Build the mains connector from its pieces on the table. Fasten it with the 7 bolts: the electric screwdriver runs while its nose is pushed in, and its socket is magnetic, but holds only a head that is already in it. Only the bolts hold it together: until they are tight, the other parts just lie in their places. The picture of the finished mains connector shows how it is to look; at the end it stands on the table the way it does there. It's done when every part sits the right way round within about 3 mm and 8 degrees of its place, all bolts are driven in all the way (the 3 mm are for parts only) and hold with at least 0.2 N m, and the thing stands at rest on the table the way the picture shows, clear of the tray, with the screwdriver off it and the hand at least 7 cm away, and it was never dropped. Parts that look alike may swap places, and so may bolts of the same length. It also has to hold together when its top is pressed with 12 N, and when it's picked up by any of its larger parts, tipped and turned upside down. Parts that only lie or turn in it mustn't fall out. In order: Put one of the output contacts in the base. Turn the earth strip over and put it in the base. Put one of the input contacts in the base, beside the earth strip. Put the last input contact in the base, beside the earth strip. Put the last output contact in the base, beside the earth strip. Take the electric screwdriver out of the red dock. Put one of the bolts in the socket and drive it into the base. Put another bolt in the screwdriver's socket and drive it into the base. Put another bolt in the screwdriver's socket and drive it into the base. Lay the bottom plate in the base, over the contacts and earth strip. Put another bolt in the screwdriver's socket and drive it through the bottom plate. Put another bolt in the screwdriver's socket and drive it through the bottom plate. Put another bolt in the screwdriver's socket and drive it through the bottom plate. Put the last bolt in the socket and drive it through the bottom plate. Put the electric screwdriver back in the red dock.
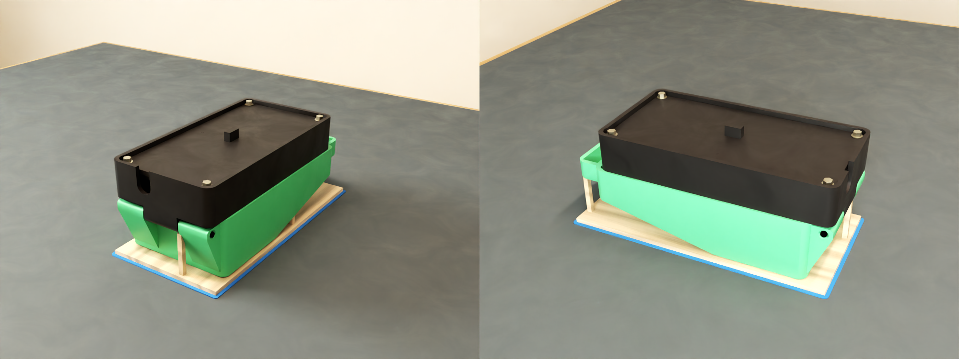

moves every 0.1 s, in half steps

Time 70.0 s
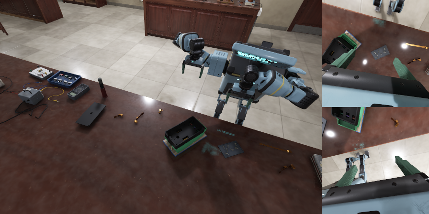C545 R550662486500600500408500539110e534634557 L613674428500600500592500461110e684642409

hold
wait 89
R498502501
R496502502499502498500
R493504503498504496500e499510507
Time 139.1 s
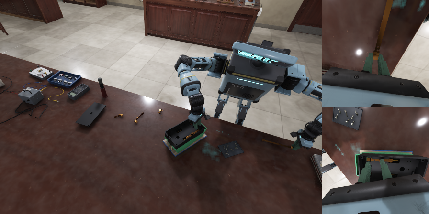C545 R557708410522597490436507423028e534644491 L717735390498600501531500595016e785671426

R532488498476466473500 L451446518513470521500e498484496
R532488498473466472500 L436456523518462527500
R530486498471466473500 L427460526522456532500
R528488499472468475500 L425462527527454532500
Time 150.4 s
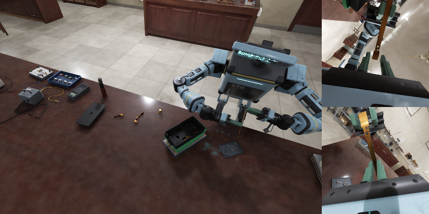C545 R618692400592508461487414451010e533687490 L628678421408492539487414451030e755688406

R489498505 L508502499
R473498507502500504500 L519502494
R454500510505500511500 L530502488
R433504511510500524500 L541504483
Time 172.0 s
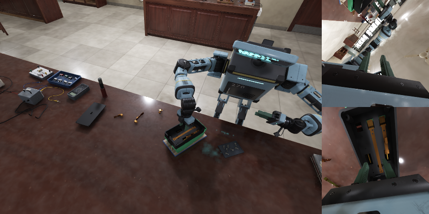C545 R535715413500600500556500417040e532651490 L642679415408491539487414451030e767687413

R465490567500508500500
R459506578501510497500
R456512581499508498500
R456518581500508500500
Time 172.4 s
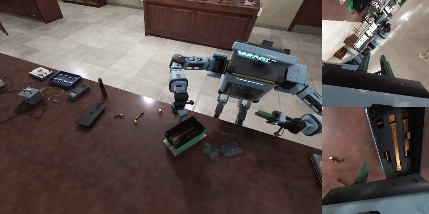C545 R525716432500600499550499413040e526651506 L642679416408492539487414451030e767688412

R457518583500510500500
R454522587502510499500e482514581
R456522586502510499500
R458520581500510500500
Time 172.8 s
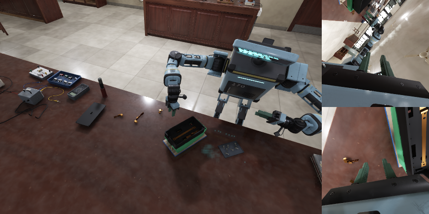C545 R517719448500600499544499410040e522654524 L642679415408491539487414451030e767686413

R460522582503510501500
R458516581500508500500
R456518586500508500500
R453520589500510500500
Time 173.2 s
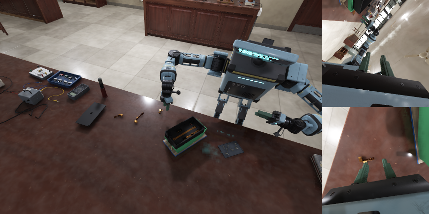C545 R508724466500600500538500407040e522661542 L642679416408492539487414451030e767687413

R458522581500510500500
R468530568502508499500
R477540544e509524531
R486550523501502502500
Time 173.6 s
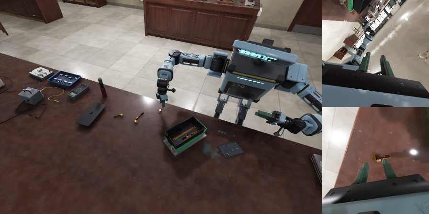C545 R501730481501600500532500405040e525666553 L642679416408492539487414451030e767687413

R493548509
R496534502
R500520500
hold
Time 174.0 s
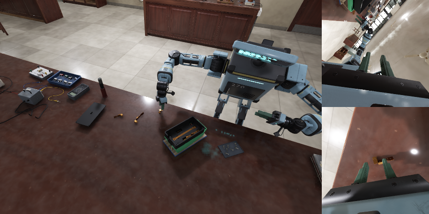C545 R500738482500600500532500405040e525667553 L642679416408492539487414451030e767687413

hold
hold
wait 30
R500502500500500500496
R498508501
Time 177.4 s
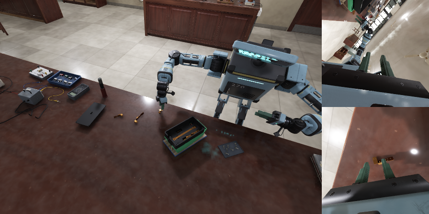C545 R500738482500600500532500405036e525667553 L642679416408492539487414451030e767687413

R496516500499496498496
R496526500499494498500
R496532502502494499500
R496530502
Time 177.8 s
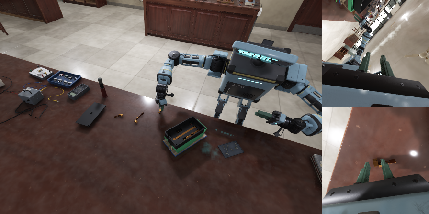C545 R499744482501600501536500407032e524667551 L642679416408492539487414451030e767687413

R498526501500498500500
R500522500
R500514500498500501503
R500508500
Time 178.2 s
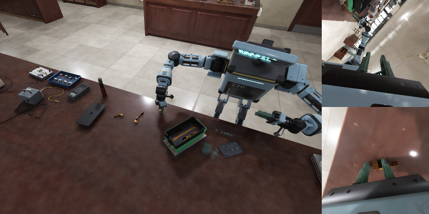C545 R499748482501600500536500407035e524668550 L642679416408492539487414451030e767687413

R500502500500500500496
R500500500500500500495
hold
hold
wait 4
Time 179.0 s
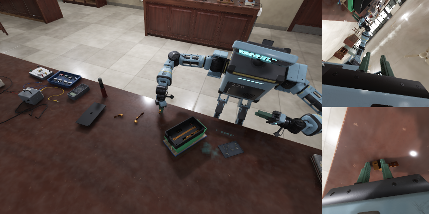C545 R499748482501600500536500407030e524668550 L642679416408492539487414451030e767687413

R500500500500500500496
hold
R500500500500500500496
hold
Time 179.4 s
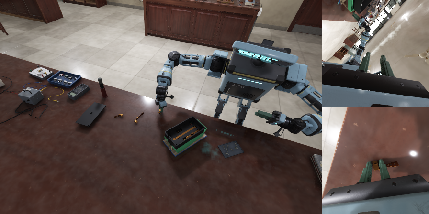C545 R499748482501600500536500407022e524668550 L642679416408492539487414451030e767687413

R500500500500500500496
hold
R500500500500500500496
hold
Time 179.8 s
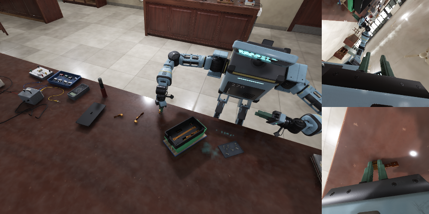C545 R499748482501600500536500407014e524668550 L642679416408492539487414451030e767687413

R500500500500500500496
hold
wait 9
L500500500500500500504
R500496500 L500500500501500497500
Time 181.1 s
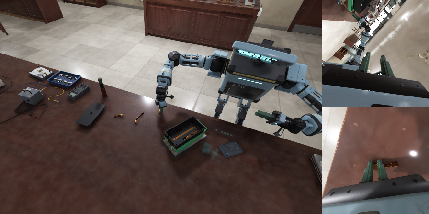C545 R499748482501600500536500407014e524668550 L642679416408492539487414451033e767687413

R500488500 L501500497502500495500
R500474500 L502500495507500491500
R500456500 L501500493510500487500
R504440498500498500500 L503500492513500484500
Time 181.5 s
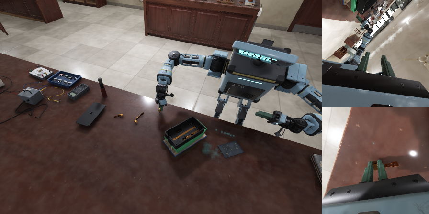C545 R499743482501600500536500407014e525668552 L642679415408496539481417447034e767684412

R510430494499494498500 L502498490514500481500
R528430484500484494500 L502500490513500479500
R552438469496470491500 L503500492513500479500
R569448458493462488500 L503500492514498481500
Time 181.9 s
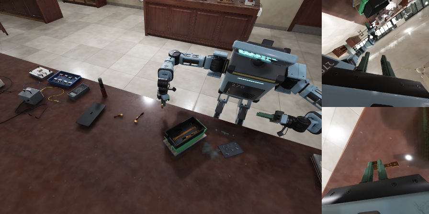C545 R505728478504600498547496412014e525666553 L642679413408506539470427439034e767677411

R575456456492460486500 L503500492514498481500
R578460454489456485500 L502500490514498481500
R583458454487454484500 L502500490514498481500
R583458454486456486500e495482474 L503500492513498479500
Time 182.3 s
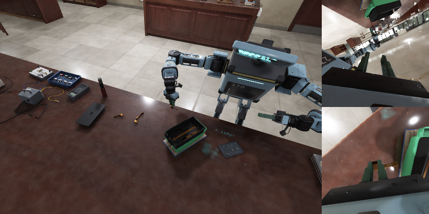C545 R522718468516599494572484433014e524664548 L643679411409514538461438431034e767671410

R580458453486458486500 L504500494515496479500
R579458452484458487500 L503500492514496481500
R583458454482456488500e495482467 L502502490514496481500
R583454454480456489500 L502498490512496482500
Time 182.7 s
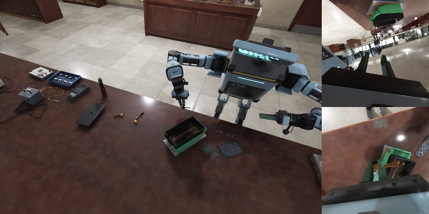C545 R537710459526596489586472458014e522660541 L644679409410523538456451425034e767665410

R580456453480458489500 L503500492512494482500
R581462451478460490500e499480457 L503504492513494479500
R583464450476458489500 L505498491513494479500e495478498
R585472449474458489500e502482454 L504498490514492481500
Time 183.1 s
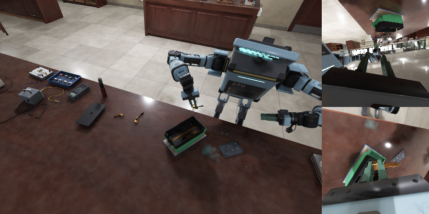C545 R558700447539591484592460497014e522656531 L644679407413533537453467418034e766659409

R587486448473460492500 L503500492512492482500
R588488446471460493500 L501496493510494483500
R590496447468458492500e506496441 L503500492512492482500
R590498445466458491500 L504502490513492479500
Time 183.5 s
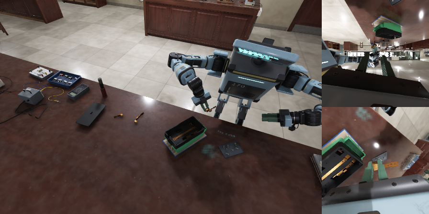C545 R577698435549584479584459534014e523654519 L645679405416542535454481413034e765654409

R587498448466460492500 L504498490513490479500
R583502450466462492500e512510441 L503502492512490482500
R585498449463462494500 L500500494510492483500
R587498448461464495500 L490506498507494486500
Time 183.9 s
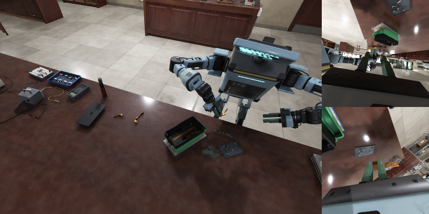C545 R596697424560576475567469567014e525656505 L646679403420550534459495409034e763648409

R585500449461466495500e521518437 L480514504505494491500
R582496448461468495500 L470522511504496494500
R582496448461470495500 L459528517
R569494458466476497500 L455528517
